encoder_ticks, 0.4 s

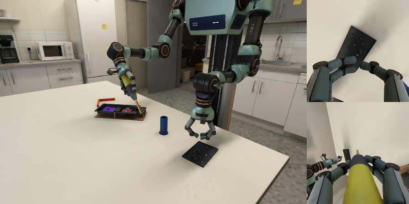R joints 31 -2 66 38 -94 95, 583 -67 986, 1 64 -76, 0 -76 -65, 28, tips 0 -22 145, 12 23 146, -12 23 146. L joints 9 4 80 4 -89 125, 468 265 837, 0 -1 -100, 58 -81 1, 5, tips 0 12 130, 12 -11 130, -12 -10 131. Torso joints 868. Base. Camera 996 618 1221, -59 -73 -35, -78 63 0
2399,2021,2801,2482,978,3134,28,0,-22,145,12,23,146,-12,23,146,2151,2092,2964,2089,1032,3470,5,0,12,130,12,-11,130,-12,-10,131,868,0,0,2048

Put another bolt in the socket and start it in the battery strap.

2399,2021,2804,2481,976,3136,13,0,1,136,12,3,138,-12,3,138,2161,2083,2935,2082,1049,3677,5,0,12,130,12,-12,131,-12,-11,130,868,0,0,2048
